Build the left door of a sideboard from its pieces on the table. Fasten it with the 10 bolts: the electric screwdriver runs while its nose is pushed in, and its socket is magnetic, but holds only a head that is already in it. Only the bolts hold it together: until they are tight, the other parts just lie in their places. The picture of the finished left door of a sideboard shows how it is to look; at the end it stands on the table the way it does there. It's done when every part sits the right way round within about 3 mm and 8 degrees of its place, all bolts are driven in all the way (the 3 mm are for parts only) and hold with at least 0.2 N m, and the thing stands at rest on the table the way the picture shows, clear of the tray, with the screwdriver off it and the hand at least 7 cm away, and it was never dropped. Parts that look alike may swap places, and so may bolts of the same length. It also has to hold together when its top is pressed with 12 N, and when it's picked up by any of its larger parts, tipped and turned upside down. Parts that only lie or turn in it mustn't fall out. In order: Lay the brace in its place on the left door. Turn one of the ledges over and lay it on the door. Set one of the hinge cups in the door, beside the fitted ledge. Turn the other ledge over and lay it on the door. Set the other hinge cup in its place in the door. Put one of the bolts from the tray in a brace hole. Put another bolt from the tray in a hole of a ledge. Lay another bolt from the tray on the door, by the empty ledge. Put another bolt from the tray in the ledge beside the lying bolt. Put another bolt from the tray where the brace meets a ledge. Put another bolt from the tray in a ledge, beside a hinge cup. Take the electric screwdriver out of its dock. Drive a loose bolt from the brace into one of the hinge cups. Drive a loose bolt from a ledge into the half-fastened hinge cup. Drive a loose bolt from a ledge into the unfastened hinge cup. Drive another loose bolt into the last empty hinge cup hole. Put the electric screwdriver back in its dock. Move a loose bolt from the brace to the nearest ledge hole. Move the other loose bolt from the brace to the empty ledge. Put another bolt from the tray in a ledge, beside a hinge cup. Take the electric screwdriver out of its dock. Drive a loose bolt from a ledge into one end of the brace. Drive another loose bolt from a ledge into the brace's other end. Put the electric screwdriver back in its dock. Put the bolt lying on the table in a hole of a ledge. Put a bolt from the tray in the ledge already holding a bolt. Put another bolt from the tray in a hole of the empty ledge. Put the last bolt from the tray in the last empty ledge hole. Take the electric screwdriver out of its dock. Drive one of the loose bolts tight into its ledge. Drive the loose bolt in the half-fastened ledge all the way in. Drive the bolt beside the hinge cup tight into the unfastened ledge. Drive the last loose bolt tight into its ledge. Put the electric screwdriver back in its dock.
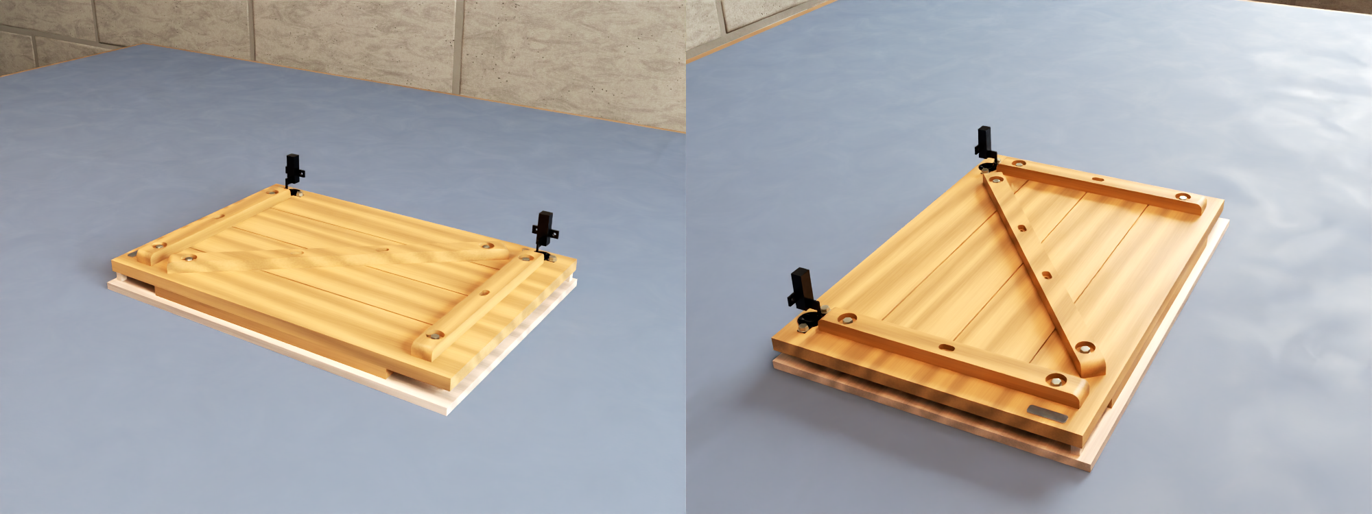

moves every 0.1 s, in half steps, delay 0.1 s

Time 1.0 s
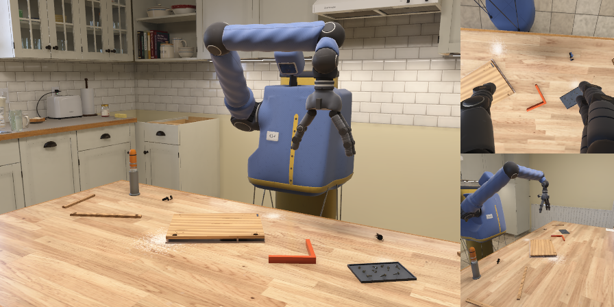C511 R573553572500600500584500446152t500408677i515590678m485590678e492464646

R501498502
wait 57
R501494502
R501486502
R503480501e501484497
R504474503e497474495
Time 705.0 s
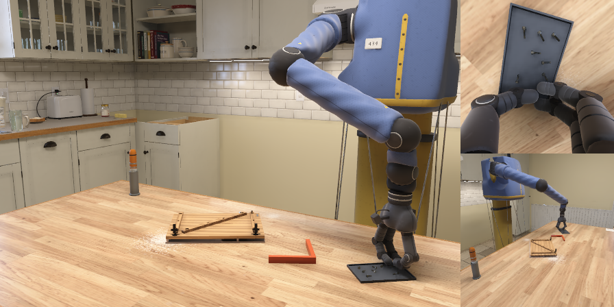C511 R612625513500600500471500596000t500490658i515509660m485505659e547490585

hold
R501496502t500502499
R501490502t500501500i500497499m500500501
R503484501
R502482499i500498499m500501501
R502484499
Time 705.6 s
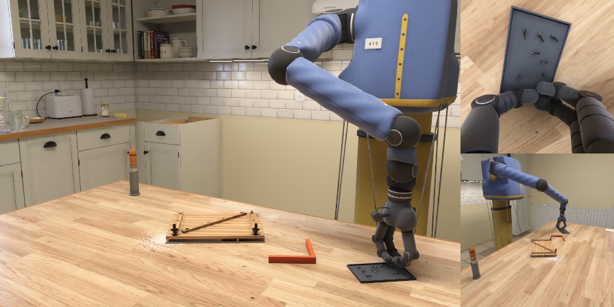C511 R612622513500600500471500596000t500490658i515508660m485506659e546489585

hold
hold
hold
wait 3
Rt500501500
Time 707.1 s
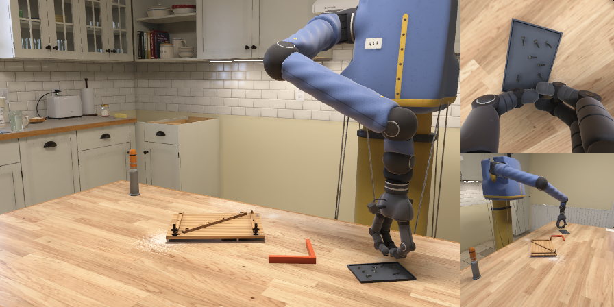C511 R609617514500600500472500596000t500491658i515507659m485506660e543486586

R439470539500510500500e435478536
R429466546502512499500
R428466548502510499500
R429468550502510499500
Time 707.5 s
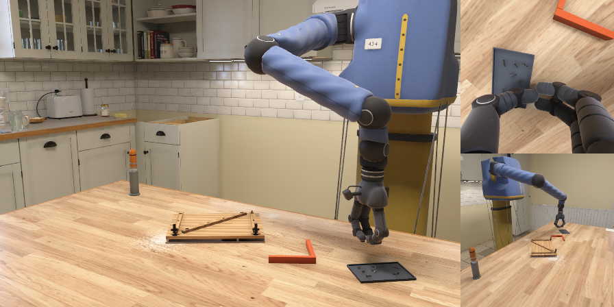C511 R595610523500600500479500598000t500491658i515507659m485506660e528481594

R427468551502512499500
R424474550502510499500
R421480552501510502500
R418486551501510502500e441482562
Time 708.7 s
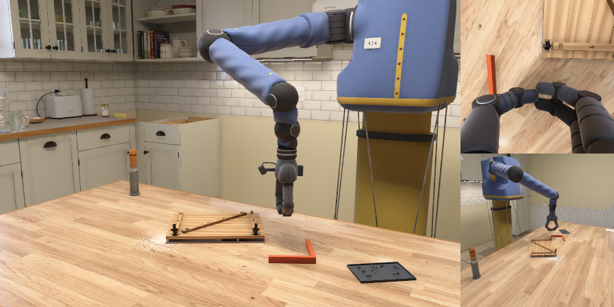C511 R541603556500600500503500600000t500491658i515507659m485506660e489471637

R421496552501510502500
R420494550500510500500
R419496548500510500500e472488569
R417500549500510500500
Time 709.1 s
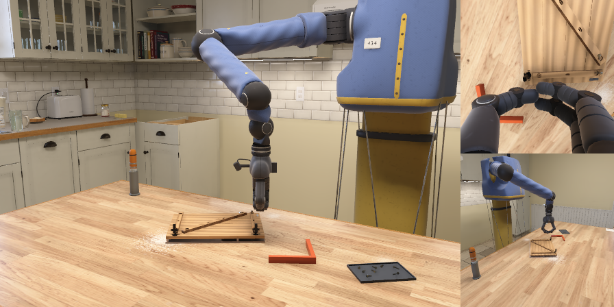C511 R522603568500600500511500599000t500491658i515507659m485506660e481469654

R416500552500510500500
R417502554501510502500
R420502550501510502500
R423502547500512500500e487494555
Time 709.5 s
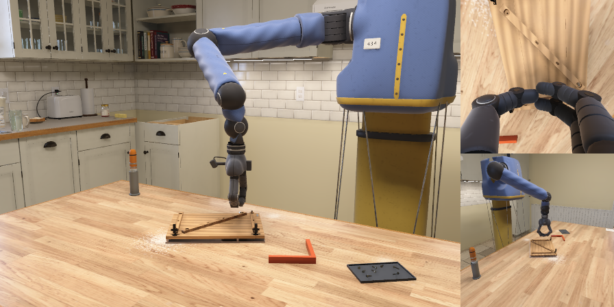C511 R506603578500600500517500598000t500491658i515507659m485506660e476467669

R423502547500512500500
R422502549501510502500
R423502548501510502500
R423504548500510500500
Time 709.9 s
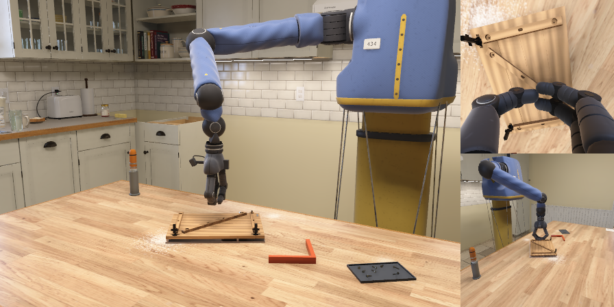C511 R485605590500600500526500596000t500491658i515507659m485506660e473465682

R423508547500510500500e495498540
R426510545501510502500
R432508540501510502500
R444508532500510500500
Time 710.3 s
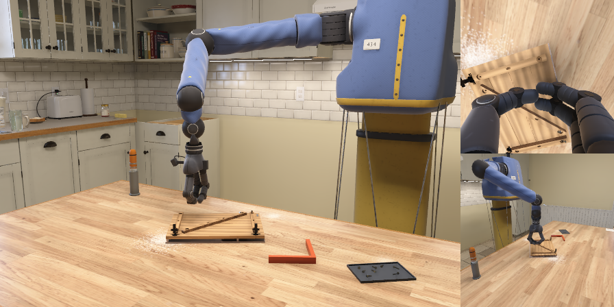C511 R468607599500600501534499594000t500491658i515507659m485506660e472465692

R460508524
R474508515499502503500
R481512511
R489516510
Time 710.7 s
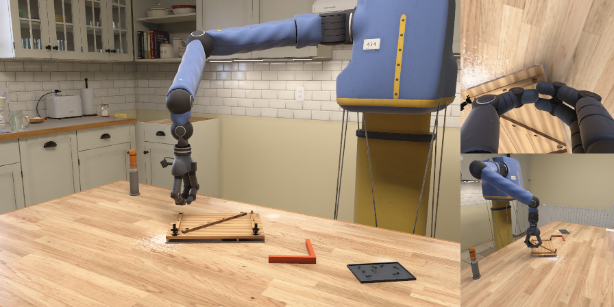C511 R459610604500600500538500593000t500491658i515507659m485506660e472466696

R496522506
R500518504
R504508503
hold
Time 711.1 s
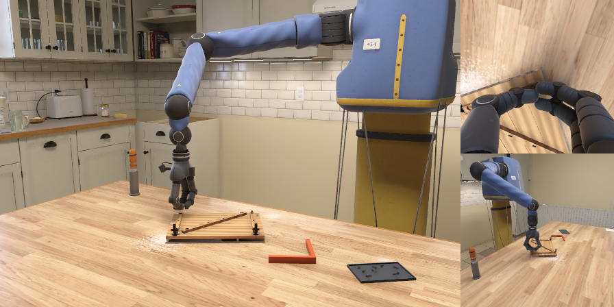C511 R458615606500600500538500593000t500491658i515507659m485506660e472468696

hold
hold
hold
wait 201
R508488494t500499500i500502500m500502500
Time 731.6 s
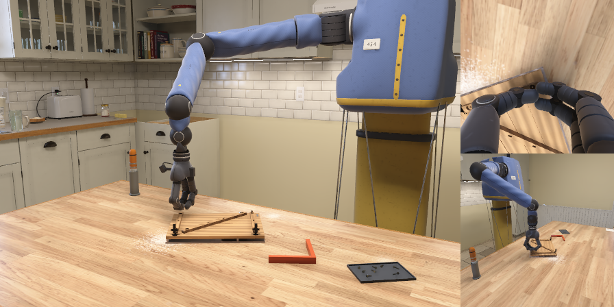C511 R458615605500600500537500593000t500491658i515507659m485506660e472468696

R520480486500502500500t500495500i500506501m500506500e501492484
R533478477500508500500t500492500i500509501m500509500
R545482469500514500500t500493500m500508500
R562486459500518500500
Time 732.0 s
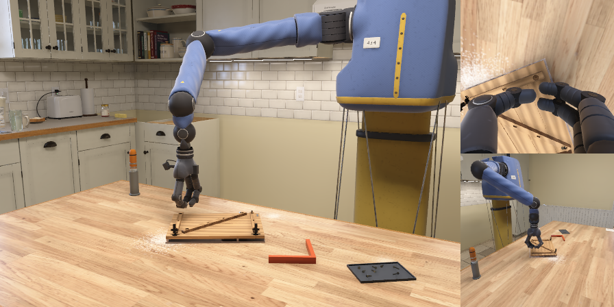C511 R462612602500600500540500592002t500487658i515512660m485511660e472466694

R573484449500522500500t500498500i500502500
R581484443500522500500
R582484440500522500500e509510440
R583488442502522499500
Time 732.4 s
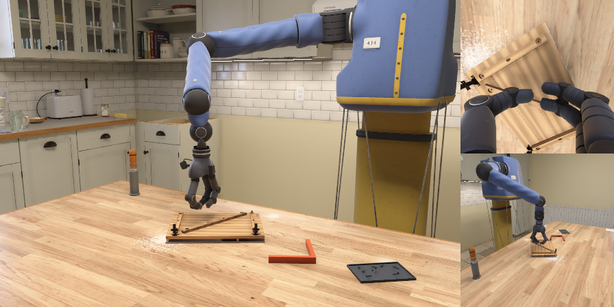C511 R479609590500600500556500583011t500482658i515516660m485516660e473469686

R580490445500522500500
R582492449500520500500
R586490447500520500500
R585490445500522500500e519514435
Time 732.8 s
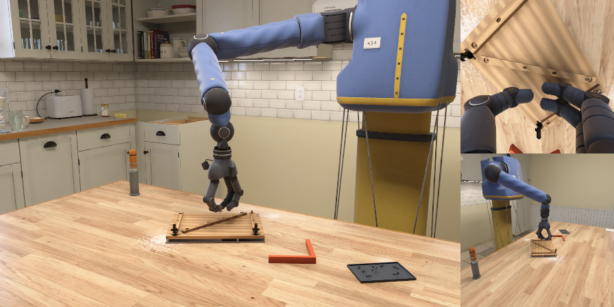C511 R496607578500600500569500573011t500482658i515516660m485516660e476472674

R585492445500522500500
R584494444500522500500
R582496444500522500500
R582494444500520500500e527518431
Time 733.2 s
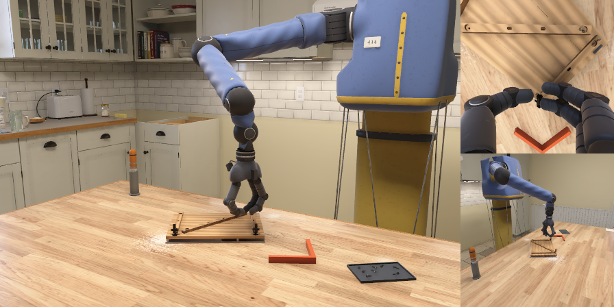C511 R514606565500600500580500560011t500482658i515516660m485516660e480475659

R583498446500520500500
R582498445500522500500
R582492440500522500500
R580494441500520500500
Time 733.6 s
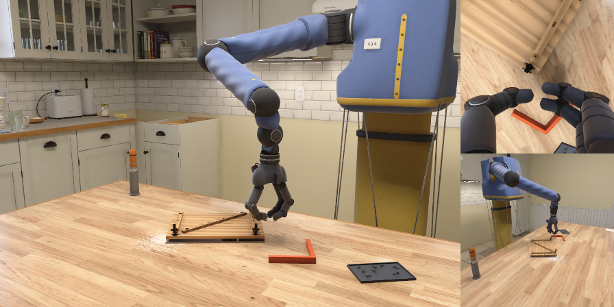C511 R532606553500600501589500546011t500482658i515516660m485516660e487479644

R578496442500520500500e544514430
R579498444500522500500
R579500444500522500500e548492425
R585502445500520500500e552488424
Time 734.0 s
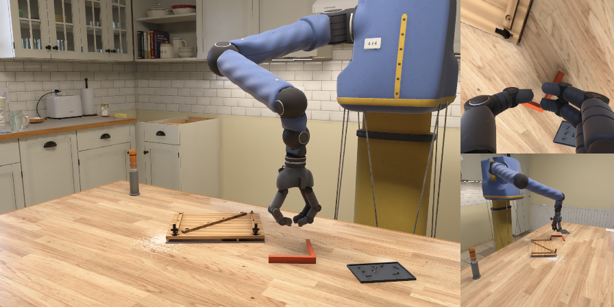C511 R549606540500600501595499530011t500482658i515516660m485516660e497483628

R587498442498520501500
R586502447498522501500
R583502446498522501500
R583508446500522500500e566520439
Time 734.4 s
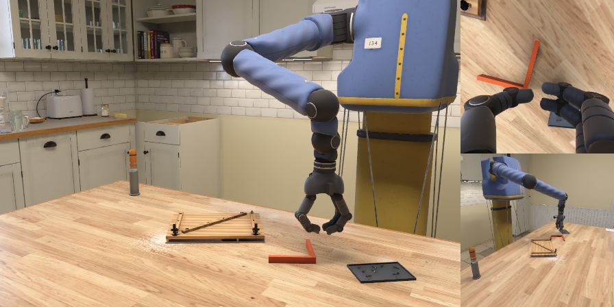C511 R568607527500600501599500514011t500482658i515516660m485516660e509483612

R583512446500522500500
R582516445498520501500
R579518444498520501500
R579520444498522501500
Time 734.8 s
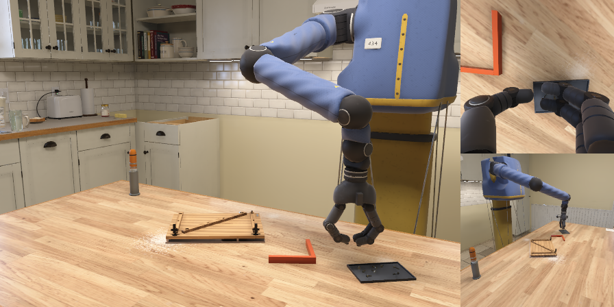C511 R585610515500600501600500498011t500482658i515516660m485516660e525488599

R580520445498522501500
R577520447498520501500
R570520452498518501500
R556516464498514501500e566514470
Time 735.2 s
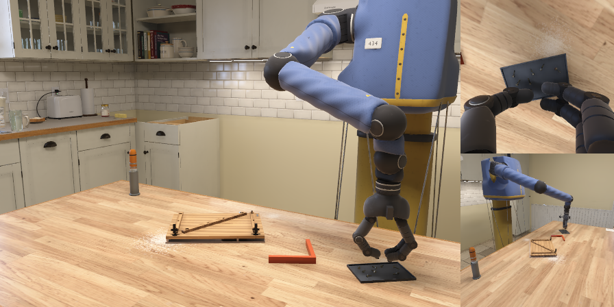C511 R602616502500600501598500482011t500482658i515516660m485516660e543494588

R540510476498510501500
R521504488497506499500
R508500498
hold
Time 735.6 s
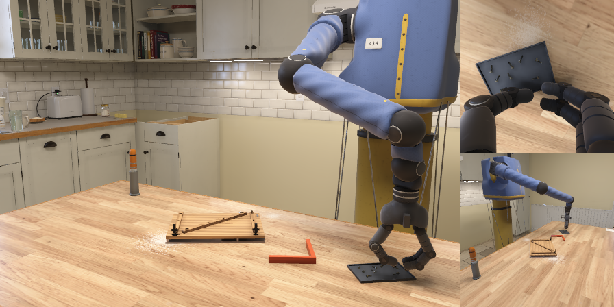C511 R609618498501600501597500475011t500482658i515516660m485516660e554496583

hold
hold
hold
hold
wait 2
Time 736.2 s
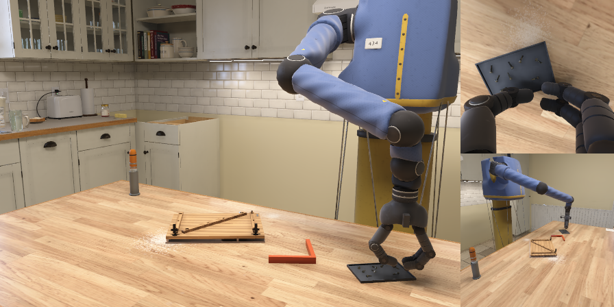C511 R609618498501600500597499475011t500482658i515516660m485516660e553496584

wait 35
R503504505
R503512512
R505518515501498502500
R507518514
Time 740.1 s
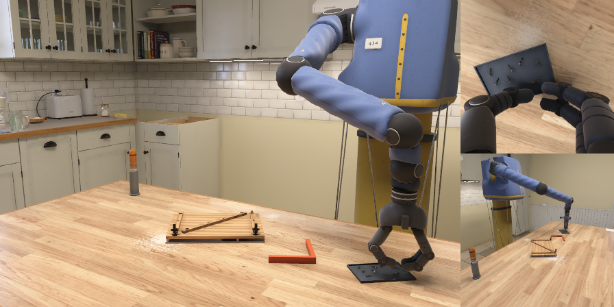C511 R609620499501600500597499475011t500482658i515516660m485516660e553497584

R507514510500498500500
R504512505
R504506500
R504502500
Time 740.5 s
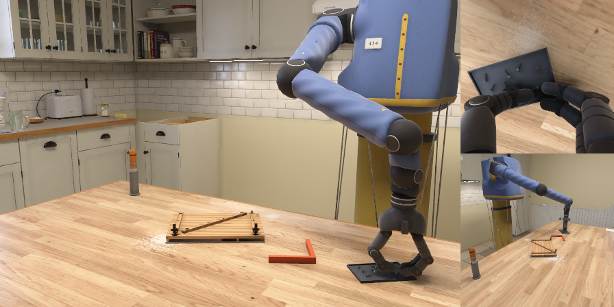C511 R610624501501600501597500477011t500482658i515516660m485516660e553500585

R503498501
hold
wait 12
R502500499
R501502502
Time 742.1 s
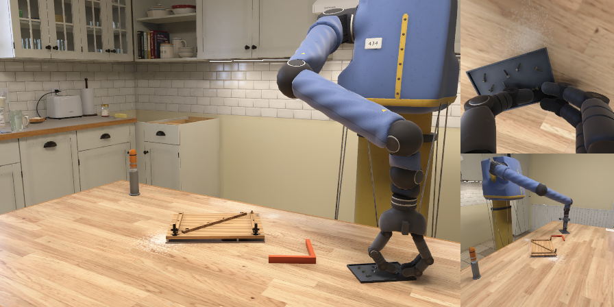C511 R610624501501600500597500477011t500482658i515516660m485516660e554500585

R502502504
R503502501
hold
R503500501
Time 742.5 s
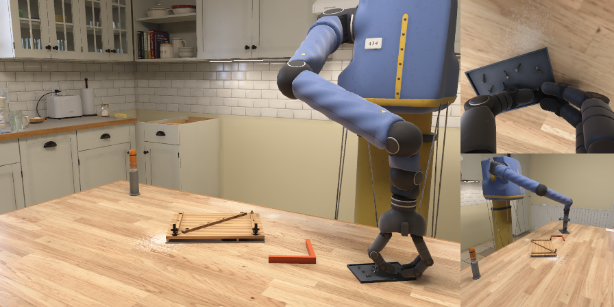C511 R610625501501600500597500477011t500482658i515516660m485516660e554500585

R501502502
hold
R503496501m500501501
R503496501
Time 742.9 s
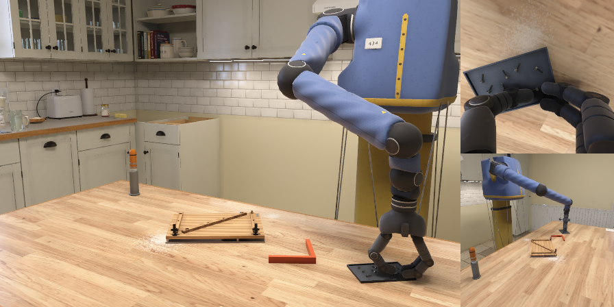C511 R610625501501600500597499477011t500482658i515516660m485516659e554501585

R503498501
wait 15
Rm500500501
hold
Rt500505500i500495500m500495500
hold
Ri500495500m500495500
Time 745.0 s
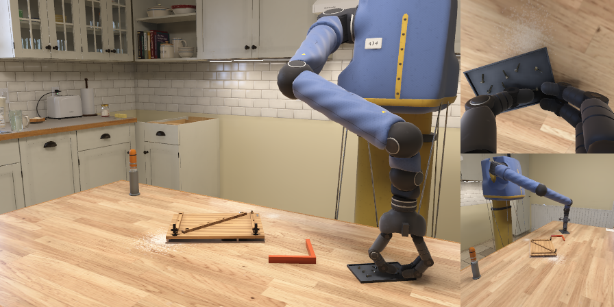C511 R610625501501600500597499477010t500483658i515516660m485516660e554500585

Rt500504500i500495500m500495500
Ri500495500m500495500
Rt500503500
Rt500499500i500499499m500501500
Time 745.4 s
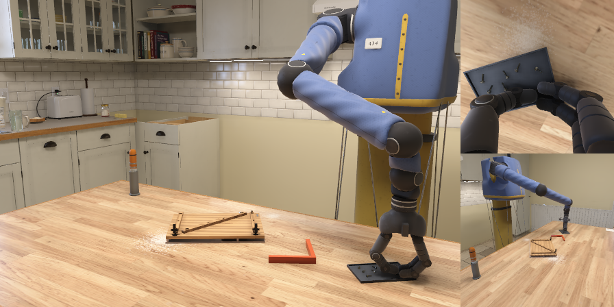C511 R610625501501600500597500477000t500489658i515509661m485508660e554500585

Rt500500499i500499498m500500499
Rt500501499i500498498m500499499
Rt500503499i500497499m500497499
hold
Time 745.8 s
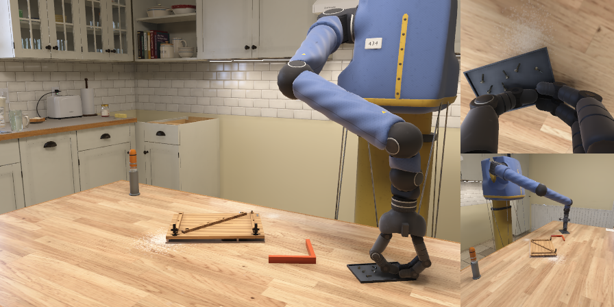C511 R610625501501600500597500477000t500489658i515508659m485508659e554500585

hold
Ri500496498
hold
R503492501i500497498
R503484501t500501500i500497499
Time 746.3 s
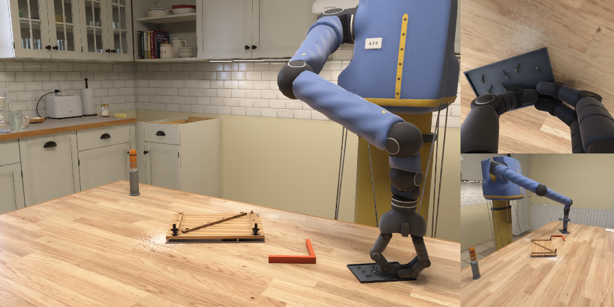C511 R610625501501600500597500477000t500490658i515508660m485506659e554500585

R502480499m500500501
R503482501
R503488501
Ri500498499
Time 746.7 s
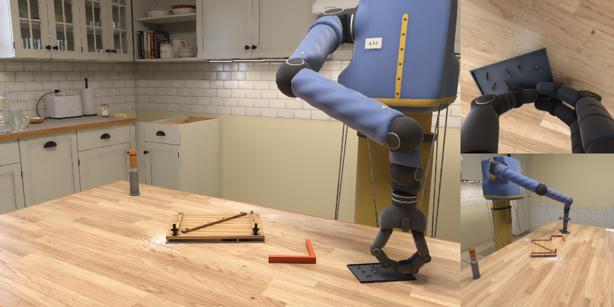C511 R610622501501600500597499477000t500489659i515508660m485506660e553499585

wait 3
Rt500501499
hold
Rm500501500
hold
hold
R500492504
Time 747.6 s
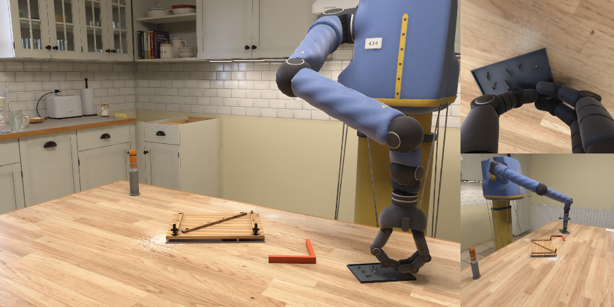C511 R610621501501600500597500477000t500489658i515508660m485507660e553499585

R496480506
R486472511500498500500e479480503
R473470522500494500500e462464505
R457472534500488500500e448458512
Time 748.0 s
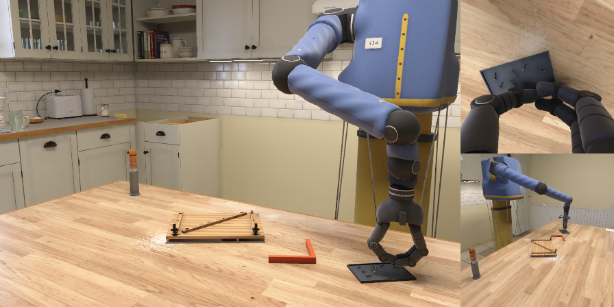C511 R607617503500600500598500478000t500489658i515508660m485507660e550496586

R442472541500482500500
R430470548500478500500
R430472552502478499500
R430470552502480499500e431470540
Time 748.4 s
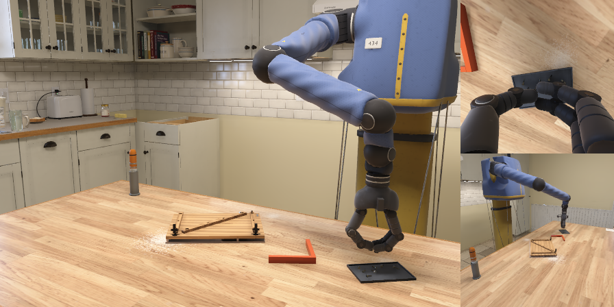C511 R596612511500600499599500490000t500489658i515508660m485507660e534488592

R430468552502480499500
R429470550503478501500
R426476549501478502500
R424480550500480500500
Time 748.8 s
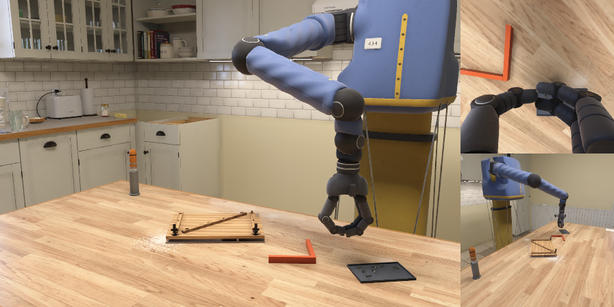C511 R578605523500600500600500508000t500489658i515508660m485507660e518481602

R422484558502480499500e438476559
R424488559502480499500
R428490553502480499500
R424494550501480502500
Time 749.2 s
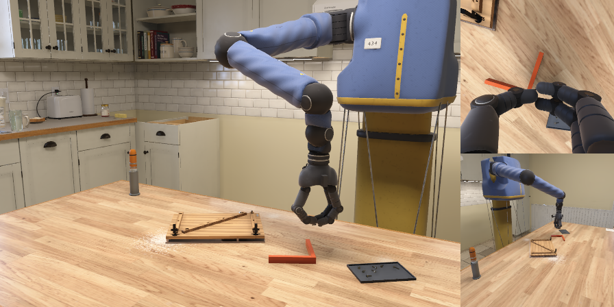C511 R560603536501600500597500524000t500489658i515508660m485507660e504476616

R424496550501480502500e455480558
R428498553502480499500
R428498553502480499500
R427500556500480500500
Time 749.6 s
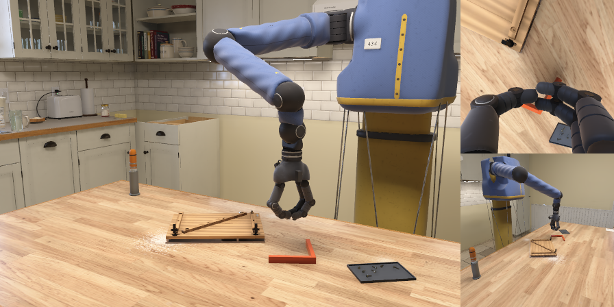C511 R543602547501600500592499539000t500489658i515508660m485507660e493471629

R426498554500480500500
R425496552501480502500
R424496550501480502500
R421496552500480500500
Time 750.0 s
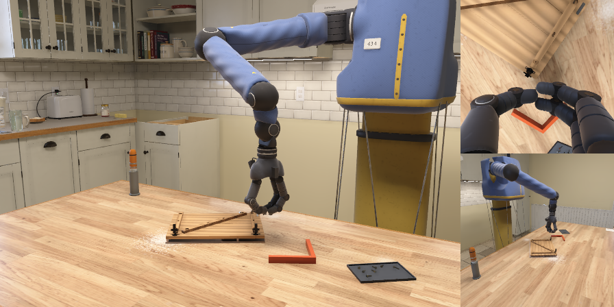C511 R528603557500600500586500551000t500489658i515508660m485507660e485469644

R420496555500480500500
R421496556500480500500
R424496555500480500500
R426498554501480502500
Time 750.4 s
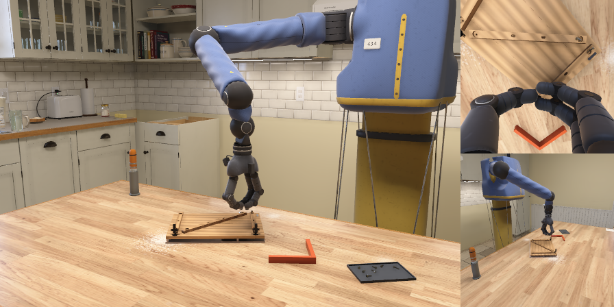C511 R508602571501600500576499565000t500489658i515508660m485507660e478466660

R426498554501480502500
R424502555501478502500e486488558
R424504555500478500500
R423506553498480501500
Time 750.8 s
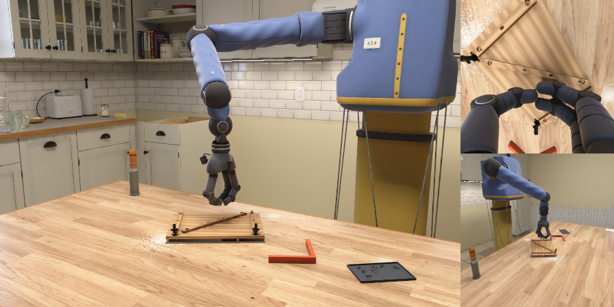C511 R491603583500600500564499577000t500489658i515508660m485507660e475463674

R424510555499482503500e491494549
R427510556500480500500
R429508550500478500500
R431510549501480502500
